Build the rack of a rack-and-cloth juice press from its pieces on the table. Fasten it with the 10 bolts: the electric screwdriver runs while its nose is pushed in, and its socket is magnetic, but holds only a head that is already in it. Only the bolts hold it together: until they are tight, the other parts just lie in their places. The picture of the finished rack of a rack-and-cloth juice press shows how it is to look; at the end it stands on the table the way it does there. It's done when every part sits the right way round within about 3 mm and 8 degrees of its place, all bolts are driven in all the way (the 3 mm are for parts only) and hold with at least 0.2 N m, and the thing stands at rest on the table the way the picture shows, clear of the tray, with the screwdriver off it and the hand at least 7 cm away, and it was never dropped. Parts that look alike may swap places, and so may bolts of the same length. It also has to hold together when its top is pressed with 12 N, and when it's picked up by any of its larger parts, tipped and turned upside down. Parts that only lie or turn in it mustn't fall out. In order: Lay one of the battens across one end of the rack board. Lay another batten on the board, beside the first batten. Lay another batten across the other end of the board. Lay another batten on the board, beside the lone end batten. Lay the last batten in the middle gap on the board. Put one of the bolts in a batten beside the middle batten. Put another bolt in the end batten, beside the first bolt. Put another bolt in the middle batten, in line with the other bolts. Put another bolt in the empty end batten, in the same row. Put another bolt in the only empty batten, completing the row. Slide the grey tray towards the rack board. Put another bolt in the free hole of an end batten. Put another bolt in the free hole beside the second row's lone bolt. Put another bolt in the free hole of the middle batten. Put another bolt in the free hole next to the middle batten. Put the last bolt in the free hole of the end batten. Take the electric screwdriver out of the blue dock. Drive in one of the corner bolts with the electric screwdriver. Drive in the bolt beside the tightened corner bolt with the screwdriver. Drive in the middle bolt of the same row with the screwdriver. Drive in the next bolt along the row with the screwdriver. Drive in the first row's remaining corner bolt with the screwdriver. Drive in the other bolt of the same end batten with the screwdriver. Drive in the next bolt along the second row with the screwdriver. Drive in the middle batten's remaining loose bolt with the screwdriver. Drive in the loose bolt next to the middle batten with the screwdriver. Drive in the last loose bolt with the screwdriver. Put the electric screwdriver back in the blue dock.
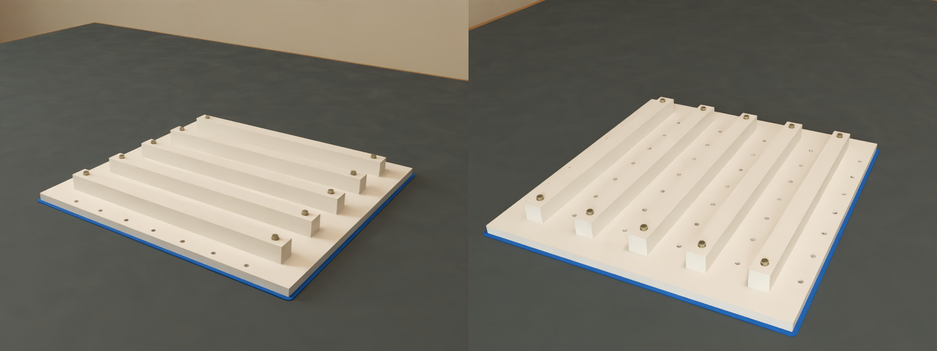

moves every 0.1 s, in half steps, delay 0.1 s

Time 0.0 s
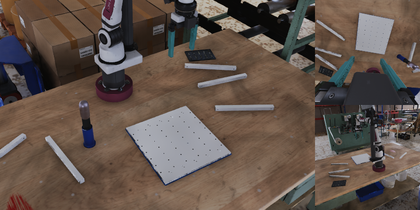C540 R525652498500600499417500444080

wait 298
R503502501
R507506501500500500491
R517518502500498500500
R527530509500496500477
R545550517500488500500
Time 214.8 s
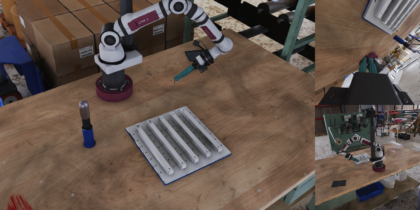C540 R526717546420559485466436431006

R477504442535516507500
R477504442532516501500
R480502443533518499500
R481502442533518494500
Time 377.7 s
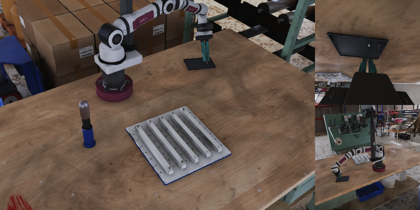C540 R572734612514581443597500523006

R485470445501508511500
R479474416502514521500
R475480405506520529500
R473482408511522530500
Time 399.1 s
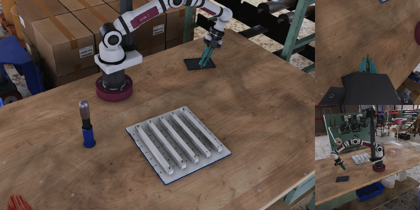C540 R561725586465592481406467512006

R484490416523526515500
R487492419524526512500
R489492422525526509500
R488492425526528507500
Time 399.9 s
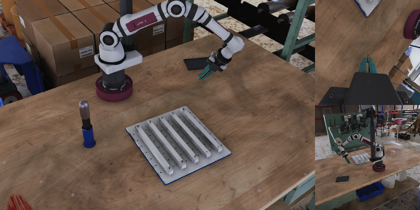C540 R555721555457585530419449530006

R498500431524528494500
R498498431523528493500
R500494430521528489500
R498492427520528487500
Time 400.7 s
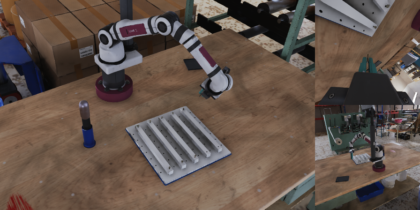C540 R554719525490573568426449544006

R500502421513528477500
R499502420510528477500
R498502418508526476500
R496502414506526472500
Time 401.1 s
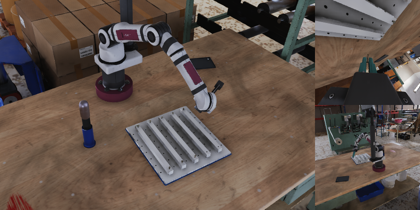C540 R554720508516566573428457555006

R496504414505526470500
R497504411502526470500
R499504411498524470500
R501502410495524469500
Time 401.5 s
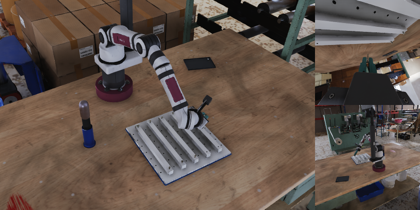C540 R554720490541557571431469566006

R502498409493522470500
R502498404489520470500
R499502402483520471500
R500516412482516478500
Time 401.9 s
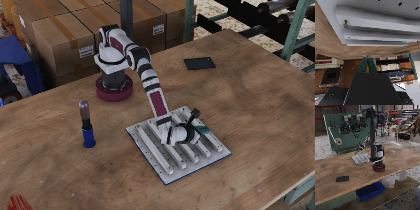C540 R554720471562550560436487576006

R503530431484512486500
R503534458489508492500
R501530479
R501522493
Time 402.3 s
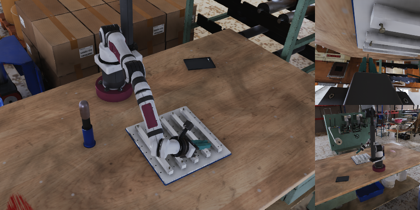C540 R554725459571548551441500581006

R501514497
R502506499
hold
hold
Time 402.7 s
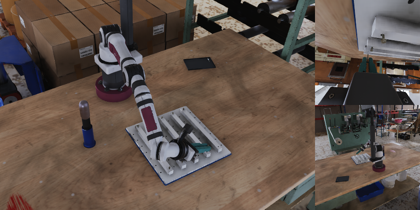C540 R554728458571549551442501581006

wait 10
R500504500
R498506501
R497510499
R497510499
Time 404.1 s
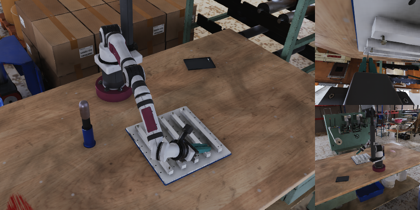C540 R554728459571549551442501581006

R500510500
R500508500
R500508500
R500508500
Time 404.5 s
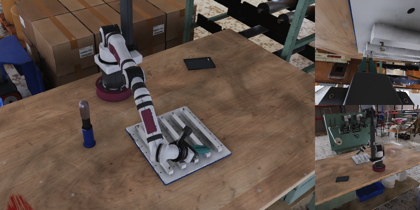C540 R554730458571549551442501581006

R500508500
hold
R500502500500500500514
R500500500500500500507
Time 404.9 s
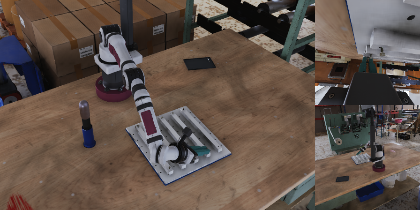C540 R554732459571549551442501581006

hold
hold
hold
hold
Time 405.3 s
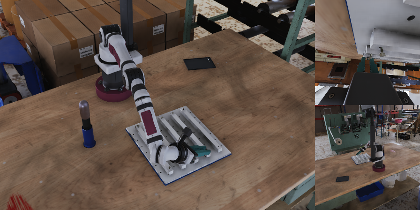C540 R554732459571549551442501581013

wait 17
R500498500
R502490499
R503478501
R502462512504498503500
R503456532508494507500
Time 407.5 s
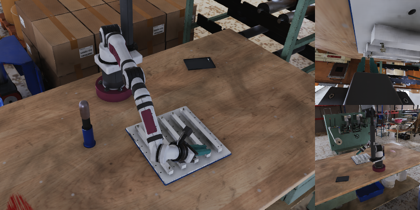C540 R554730458571549551442501581013

R505464563512490514500
R507480587515484521500
R503490597515480528500
R501496598509478531503
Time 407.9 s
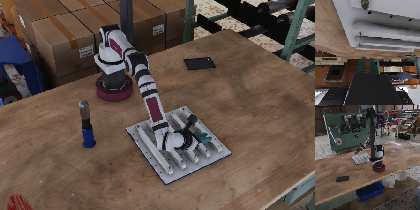C540 R555723470564551558438489578013

R503500593503476532500
R506500589500476531500
R506498585499474532497
R503496584496474531500
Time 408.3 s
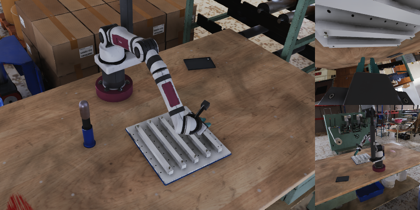C540 R555723486545559567432475569016

R500494583492472529500
R500494583490472528500
R500496583487472527500
R499498581486472525500
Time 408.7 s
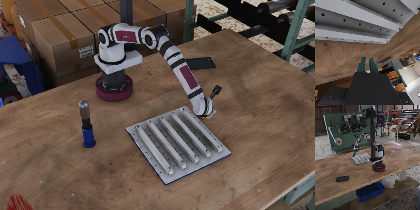C540 R556721505516570569427462556012

R502500578484472522500
R504502577483472520500
R505500574481470519500
R504498572480470517500
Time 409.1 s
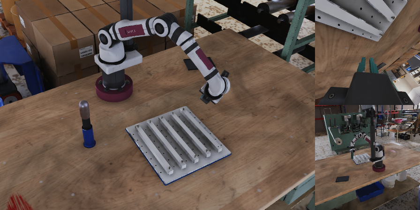C540 R556721521492579561424456547012

R505500570478472514500
R504502568477472512500
R504502565478472509500
R505502567477472507500
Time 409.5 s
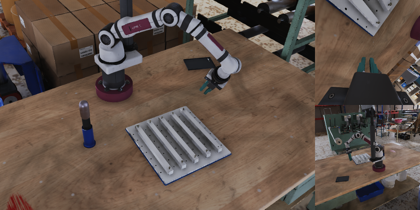C540 R556722535472585544420454538012

R508502568476472506500
R511502569475472504500
R514504567475472499500
R517506568476472497500
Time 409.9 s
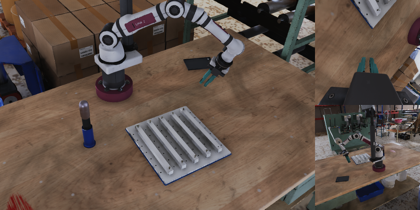C540 R558722549461590521415456529012

R517506568475472495500
R516506570475472495500
R514506571476472492500
R514506571477474490500
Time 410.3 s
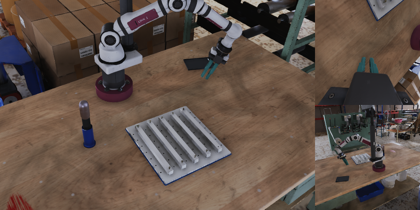C540 R561723563462592496409463519012

R518508574477474485500
R520508578478474484500
R521508579479474481500
R522508581480474479500
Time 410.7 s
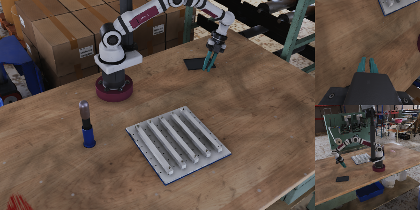C540 R564725578473593474404474506012

R524508585481476476500
R524510585483476475500
R524514586486476473500
R524516589490478472500
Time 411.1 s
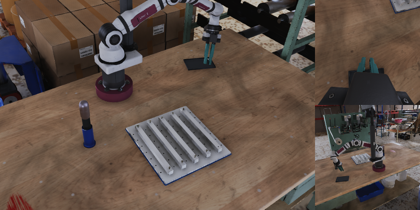C540 R569726595493590457401489492012

R524514594493480470500
R524512594497480472500
R520520582501484479500
R514530562504488487500
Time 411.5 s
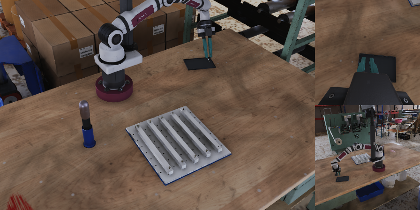C540 R574729614518586452403507477012

R508532537
R504528516
R503518505
R501510502
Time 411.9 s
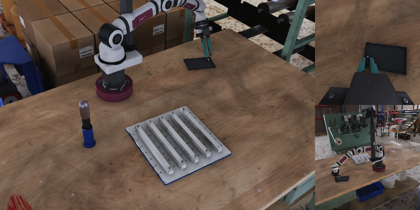C540 R575735623525585454405513472012

R501504502
hold
hold
hold
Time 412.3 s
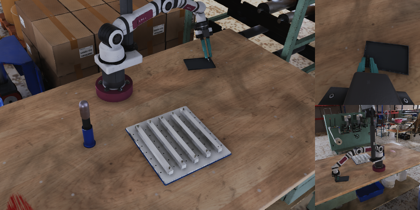C540 R576736623525586455405513472012

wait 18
R501506502499500498500
R500512504
R498514505
R499510503500500500497
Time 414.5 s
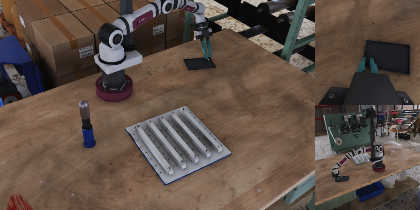C540 R576737623526585455405514472012

R498506501500492500500
R496502500501482502500
R495502498497482511500
R499502498491492525500
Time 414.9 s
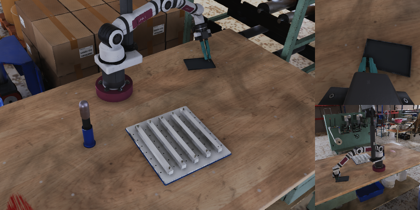C540 R575739624528586457407513465008

R499504498491498522500
R497504499497500513500
hold
hold
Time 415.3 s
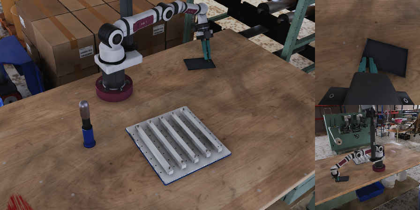C540 R575739624518587453407500463008

hold
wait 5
R502502499
R501502497500500500492
R501502497
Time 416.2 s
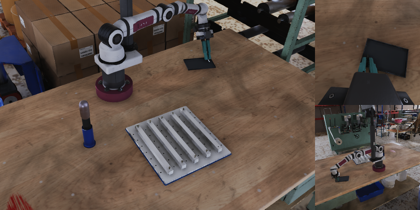C540 R575739624518587453407500463008

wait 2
R500500500
R500498500
R500492500
R501486502
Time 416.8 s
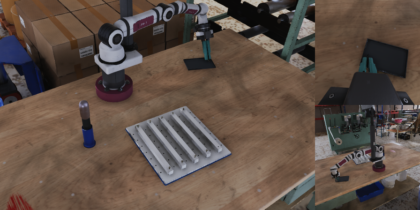C540 R575739623518587453407500463006

R501482502
R500482500
R499486498
hold
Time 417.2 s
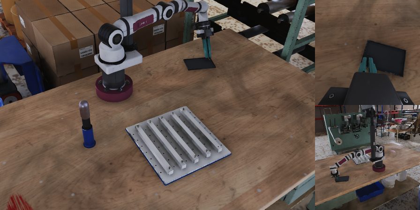C540 R575736623518587453407500463006

hold
hold
hold
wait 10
R500494500
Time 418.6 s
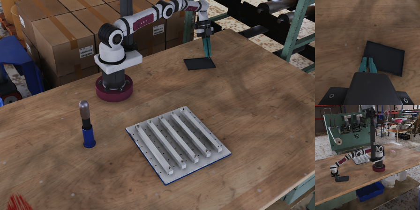C540 R575735623518587453407500463006

R500488500
R499480489499502503500
R495472473498504505500
R491470448499510512500
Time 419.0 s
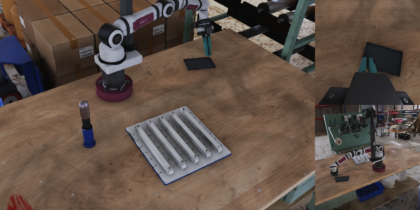C540 R575732622517587453407499464006

R488474421501516520500
R484480405505520527500
R480486400510522528500
R479488403515522528500
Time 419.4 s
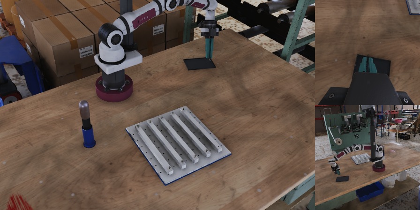C540 R573727606500589455405487473006

R479490407518524527500
R481488411521526523500
R483488414522526520500
R486488417524528517500
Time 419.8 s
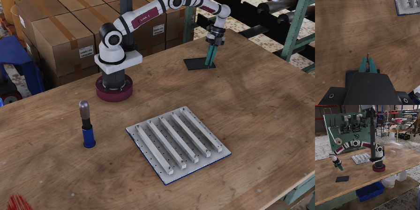C540 R569725588479593469404474486006

R492490419525528514500
R493490420524528512500
R489492422523528510500
R486492424523528506500
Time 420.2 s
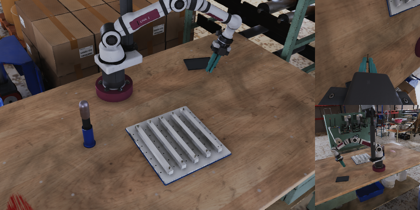C540 R567723571466594492406466500006

R484490425524528503500
R489490427525530501500
R493494429525530501500
R497494429524530499500
